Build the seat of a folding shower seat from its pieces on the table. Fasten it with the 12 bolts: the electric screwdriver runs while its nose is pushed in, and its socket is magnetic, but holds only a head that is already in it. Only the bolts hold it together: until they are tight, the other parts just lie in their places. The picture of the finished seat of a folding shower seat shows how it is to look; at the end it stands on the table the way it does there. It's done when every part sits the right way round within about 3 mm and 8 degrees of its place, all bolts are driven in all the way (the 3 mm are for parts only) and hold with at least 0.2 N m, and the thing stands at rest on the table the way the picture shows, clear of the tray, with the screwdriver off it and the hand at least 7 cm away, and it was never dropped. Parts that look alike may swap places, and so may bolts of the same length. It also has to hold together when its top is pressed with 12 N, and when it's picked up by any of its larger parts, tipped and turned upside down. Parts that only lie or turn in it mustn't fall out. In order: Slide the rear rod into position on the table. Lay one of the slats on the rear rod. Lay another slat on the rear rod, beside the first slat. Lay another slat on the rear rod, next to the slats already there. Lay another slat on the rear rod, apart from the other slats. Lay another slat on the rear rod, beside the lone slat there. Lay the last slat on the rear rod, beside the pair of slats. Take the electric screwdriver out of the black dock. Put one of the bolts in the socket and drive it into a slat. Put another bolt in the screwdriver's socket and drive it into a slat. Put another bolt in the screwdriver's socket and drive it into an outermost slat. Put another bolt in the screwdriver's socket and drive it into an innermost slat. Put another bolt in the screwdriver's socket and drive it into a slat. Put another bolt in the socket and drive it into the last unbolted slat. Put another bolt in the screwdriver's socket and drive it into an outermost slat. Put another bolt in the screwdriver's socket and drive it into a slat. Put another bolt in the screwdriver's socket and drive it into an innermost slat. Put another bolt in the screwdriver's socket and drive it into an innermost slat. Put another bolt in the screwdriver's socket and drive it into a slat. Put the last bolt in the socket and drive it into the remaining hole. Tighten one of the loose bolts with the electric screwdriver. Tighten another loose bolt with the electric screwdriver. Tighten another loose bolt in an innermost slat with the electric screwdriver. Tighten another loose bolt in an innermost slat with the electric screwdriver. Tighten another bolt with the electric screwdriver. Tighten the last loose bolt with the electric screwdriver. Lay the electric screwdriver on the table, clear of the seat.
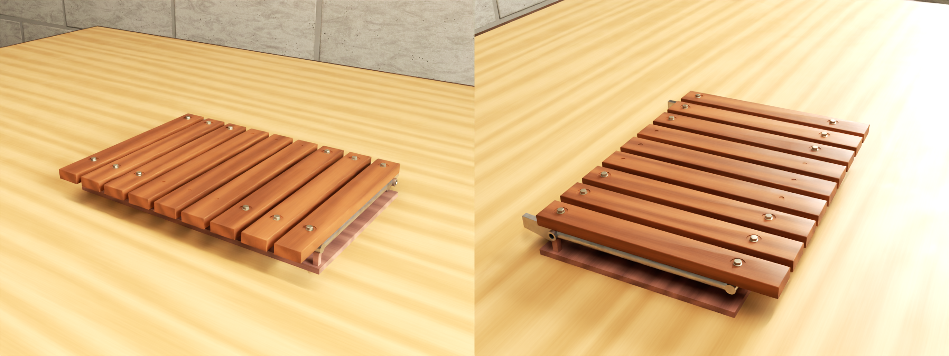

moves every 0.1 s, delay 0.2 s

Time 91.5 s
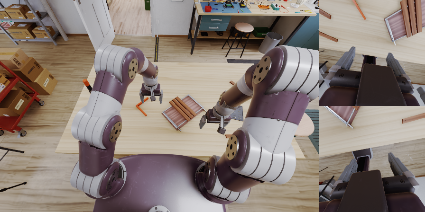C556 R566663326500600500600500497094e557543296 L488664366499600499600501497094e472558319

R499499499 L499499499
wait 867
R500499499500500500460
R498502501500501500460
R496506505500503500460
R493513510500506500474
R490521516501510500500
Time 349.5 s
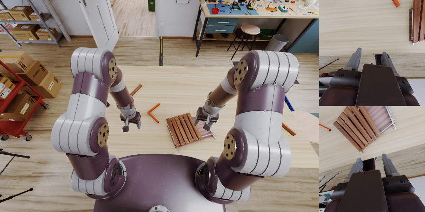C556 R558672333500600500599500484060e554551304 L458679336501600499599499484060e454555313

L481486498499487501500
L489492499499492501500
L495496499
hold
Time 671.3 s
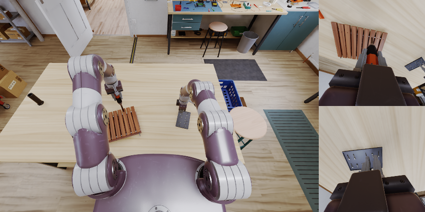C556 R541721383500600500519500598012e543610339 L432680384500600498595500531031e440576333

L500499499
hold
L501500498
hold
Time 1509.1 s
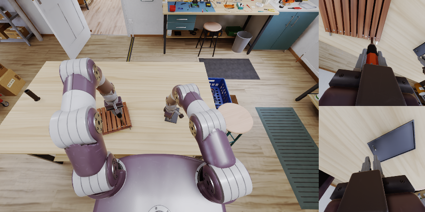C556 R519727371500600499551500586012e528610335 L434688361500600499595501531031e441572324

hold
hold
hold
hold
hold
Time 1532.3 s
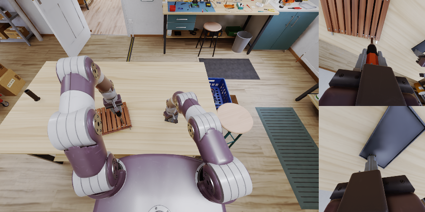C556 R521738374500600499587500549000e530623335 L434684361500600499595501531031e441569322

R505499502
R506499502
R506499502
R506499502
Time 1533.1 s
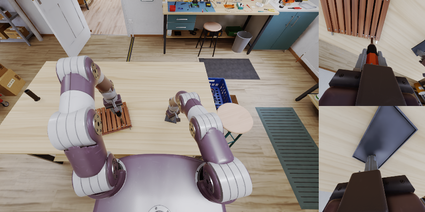C556 R525738376500600499587500549000e533624336 L434684361500600499595501531031e441569322

R503499500
hold
hold
R500499499
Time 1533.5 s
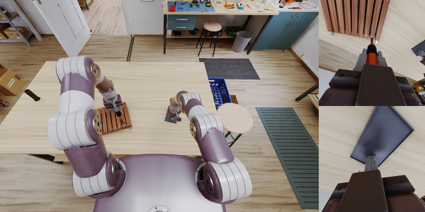C556 R526738377500600499587500549000e533625336 L434684361500600499595501531031e441569322

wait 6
R501498499
R500496499
R500493499
R500491498
R500489498500503500500
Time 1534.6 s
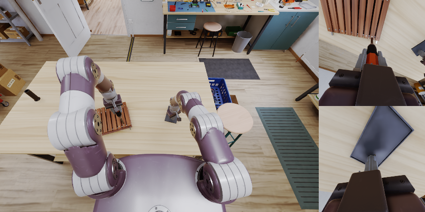C556 R526738377500600499587500549000e533623336 L434684361500600499595501531031e441569322

R500488498500506500514
R500489499500511500512
R501491500500517500500
R502494501500524500500
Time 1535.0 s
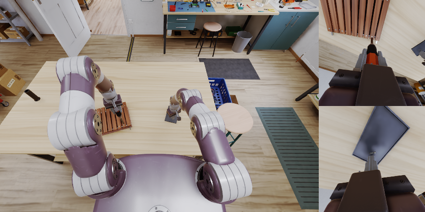C556 R526733377500600500590500543014e533618337 L434684361500600499595501531031e441569322

R502495502500529500500
R502495502500531500500
R502496502500532501500
R502496502500532501500
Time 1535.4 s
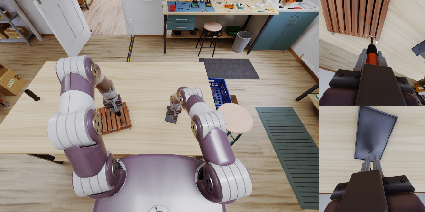C556 R526731377500600500600500505012e533617337 L434684361500600499595501531031e441569322

R503496502500532500500
R503496502500532500500
R502496502500532500500
R502495502500532500500
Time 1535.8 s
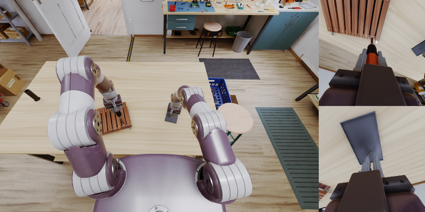C556 R527729379500600499593500462012e534616337 L434684361500600499595501531031e441569322

R502495501500532500500
R501496501501528500500
R501497501501523500500
R501498500500517500500
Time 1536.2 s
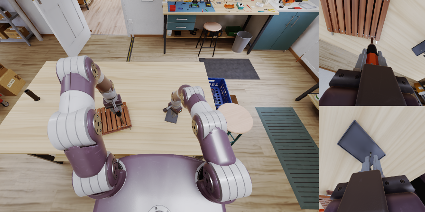C556 R527728380500600499559500419012e535615337 L434684361500600499595501531031e441569322

R501498500500511500500
R501499499500505500500
hold
R500499499500500500500
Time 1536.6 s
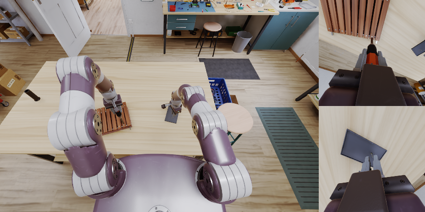C556 R528727381500600500539500408012e535615337 L434684361500600499595501531031e441569322

hold
hold
R501499499
hold
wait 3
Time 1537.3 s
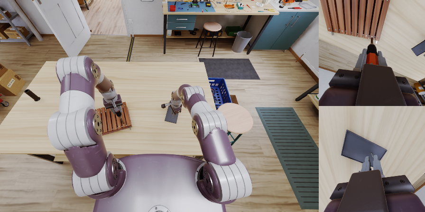C556 R528727381500600500538500408012e535616337 L434684361500600499595501531031e441569322

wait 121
R499501498500500500497
R497506496500498500506
R494512495500495500500
R491517495501494500500
R492518495501494500500
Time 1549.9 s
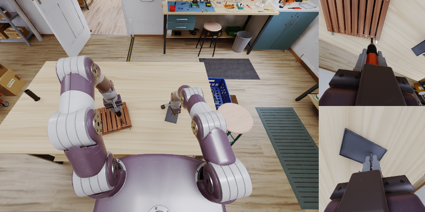C556 R526730380500600499542499409008e534618337 L434684361500600499595501531031e441569322

R495514497500496501500
R498510499500498501500
R500508499
R501506499
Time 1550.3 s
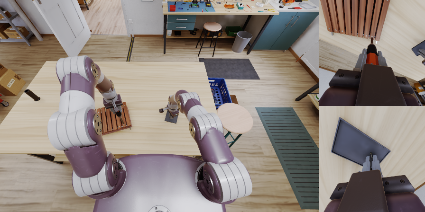C556 R523737379500600499547499412008e532624336 L434684361500600499595501531031e441569322

R501504499
R500502499
hold
hold
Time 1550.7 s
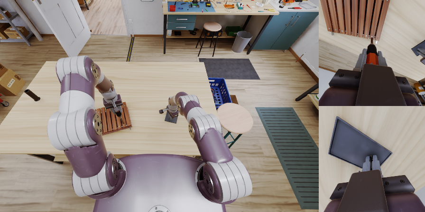C556 R523740379499600499547500412008e532628335 L434684361500600499595501531031e441569322

hold
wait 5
R501500499500500500492
hold
hold
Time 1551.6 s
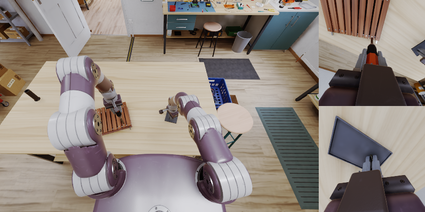C556 R523740379500600500547500412004e532628335 L434684361500600499595501531031e441569322

hold
hold
hold
hold
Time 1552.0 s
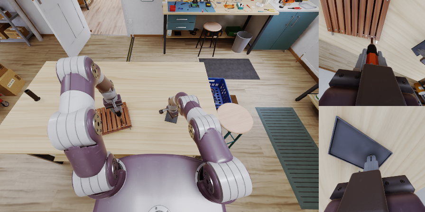C556 R523740379500600500547500412001e532629335 L434684361500600499595501531031e441569322

hold
hold
R501498498
R501495498
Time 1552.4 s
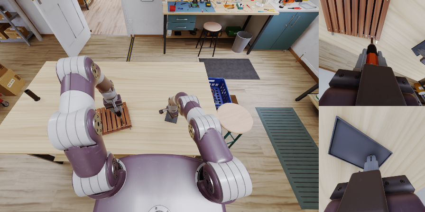C556 R523740379500600500547500412001e532629335 L434684361500600499595501531031e441569322

R500489500
R500483500
R500477499
R500476499
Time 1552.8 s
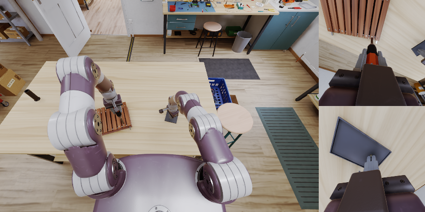C556 R523736379500600500547500412002e532624336 L434684361500600499595501531031e441569322

R501481498
R501488498
hold
R501498499
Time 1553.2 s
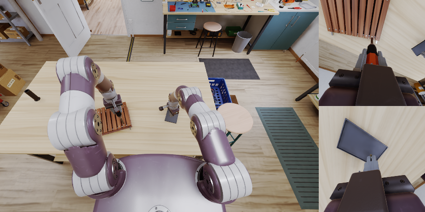C556 R523728379500600500547500412002e532616337 L434684361500600499595501531031e441569322

hold
hold
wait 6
R500495499 L504496499
R500489499 L510494499
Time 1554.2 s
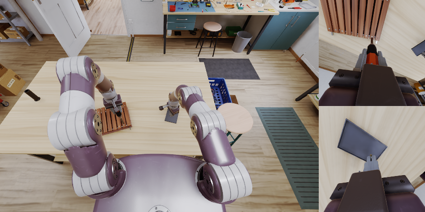C556 R523728379500600500547500412002e532615337 L434684361500600499595501531031e441569322

R500479499 L519491499
R501471498500499500500 L527487499
R500470498503497500500 L535483499
R498474498506494501500 L542482499500500499500
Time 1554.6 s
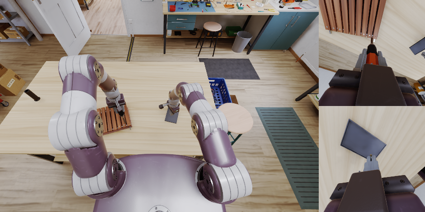C556 R523719379500600500548501412002e532607336 L441681361499600499595501531031e446566321

R495486500511489502500 L545482500
R493500501516484502500 L545482501
R491508501520481501500 L544482501
R489511501522480500500 L543482501
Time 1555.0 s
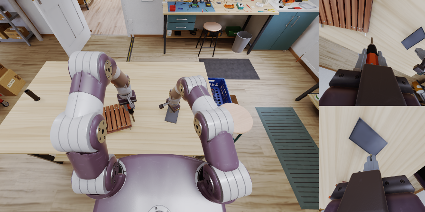C556 R521714379496599517562515423002e531597334 L460674361499600499595501531031e457562318

R488511499524479499500 L541482501500503499500
R487509496525479498500 L537484500500508499500
R486505493526479496500 L532486499500514500500
R485502490527479495500 L527489499500520500500
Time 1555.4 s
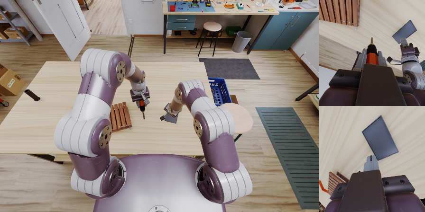C556 R516719379488587547582536455002e528602331 L477667362499600499597501525031e466559315

R485499487528480494500 L523492499500526499500
R483496484528481494500 L519494500500530499500
R482493481529482493500 L516495500500529500500
R482490478529483492500 L515496499500526500500
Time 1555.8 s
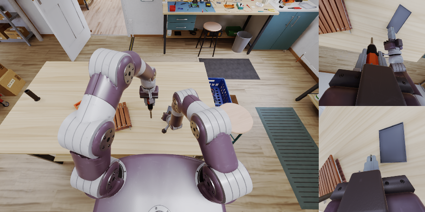C556 R509719374476564573593537498002e524612327 L488663362499600499599501487031e471559314

R482488474529483492500 L512497498500521500500
R480486469530484493500 L508497498500514500500
R479486469527486494500 L504497499500507499500
R480489475523488495500 L501498499500503499500
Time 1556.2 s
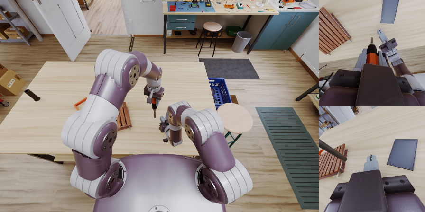C556 R502715365464537586593520530002e521622322 L493663362499600499591500458031e473559314

R482493485517491497500
R486497496510495498500
R490499503505498499500
R494500505
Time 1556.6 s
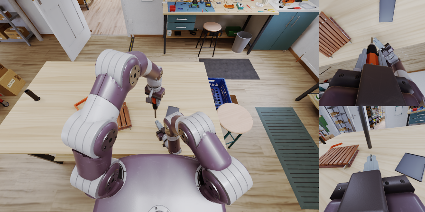C556 R493711357452513587588501548002e516635314 L493663362500600498589499454031e474559314

R497500505500499500500
hold
hold
hold
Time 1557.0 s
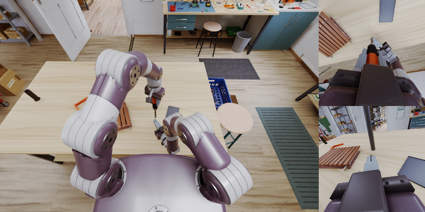C556 R491711359451512586587500549002e516636315 L493663362500600498589499454031e474559314

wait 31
L499500497
L498501496
L498501495
L498502495
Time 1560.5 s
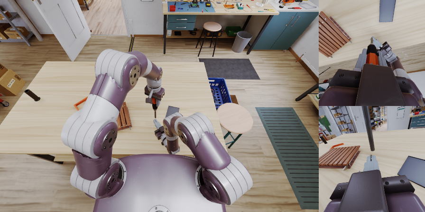C556 R491711359451512586587500549002e516636315 L493663362500600499589500454031e473559314

L498502495
L499501496
R500498499 L500501498
L501501499
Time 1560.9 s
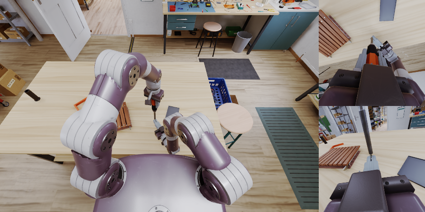C556 R491711359451512586587500549002e516636315 L492665360500600498589499454031e473559314

R500499499 L500500500
L500500500
L500501499
L500498499
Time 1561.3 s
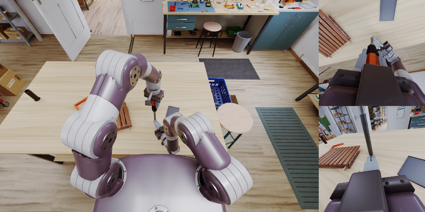C556 R491711359451512586587500549002e516635315 L492666360500600498589499454031e473560314

hold
L500498498
hold
hold
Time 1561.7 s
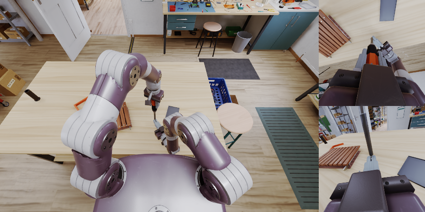C556 R491711359451512586587500549002e516635315 L492666360500600498589499454031e473560314

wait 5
L498499499
L498499498
L500499497
hold
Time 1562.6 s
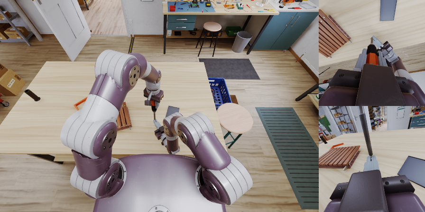C556 R491711359451512586587500549002e516635315 L492666360500600498589499454031e473560314

L501499498
L502499498
L502499499
L501499500
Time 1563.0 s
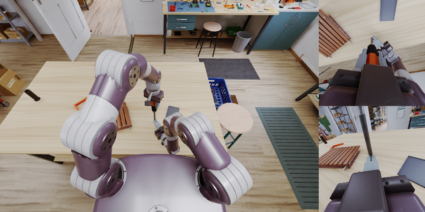C556 R491711359451512586587500549002e516635315 L492666360499600499589500454031e473559314

L500499500
L499499500
L499499499
L499499498501504500500
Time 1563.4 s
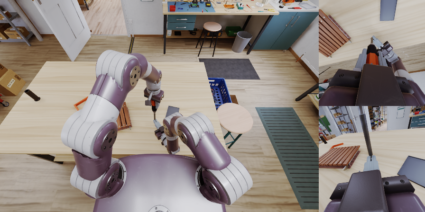C556 R491711359451512586587500549002e516635315 L492666360499600498589500454031e473560314

L500499498501512500500
L501499498500525500500
L501500498500538501500
L501500498500545500500
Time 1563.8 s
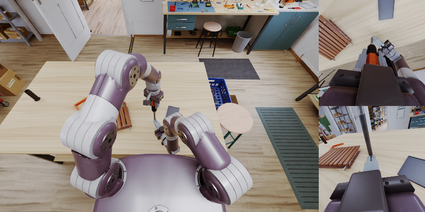C556 R491711359451512586587500549002e516635315 L492666360500600499577499437031e473560314

L501499498500547500500
L500498497500547500500
L500498498500546500500
L500498499500516501500
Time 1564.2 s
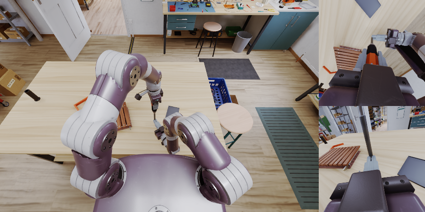C556 R491711359451512586587500549002e516635315 L492666360500600499517499401031e474560314

L500499499500475501500
L500499499500453500500
L500499499500448500500
L500499499500447501500
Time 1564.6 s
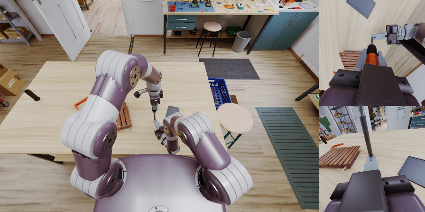C556 R491711359451512586587500549002e516635315 L492666360499600499536499407031e474560314

L499499499500448501500
L499499499500464500500
L499499499500486500500
hold
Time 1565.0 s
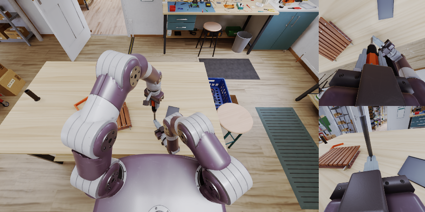C556 R491711359451512586587500549002e516635315 L492666360499600499588500453031e474560314

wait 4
L500498499
L500497499
L500497499
L500497499
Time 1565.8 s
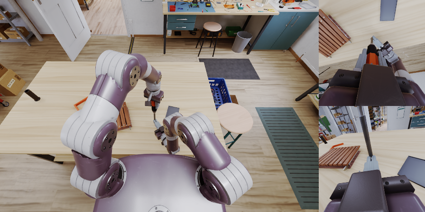C556 R491711359451512586587500549002e516635315 L492666360499600499589500454031e473560314

hold
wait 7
R500500499500500500518
hold
R500499499
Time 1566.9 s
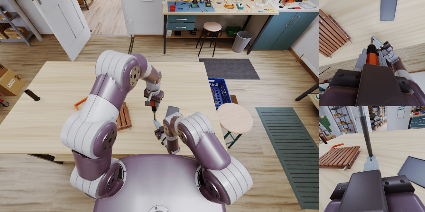C556 R491711359451512586587500549018e516635315 L492666360499600499589500454031e473560314

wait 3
R501499498
R503498495
R506497491499500500500
R511496489498501499500 L499496499500499500500
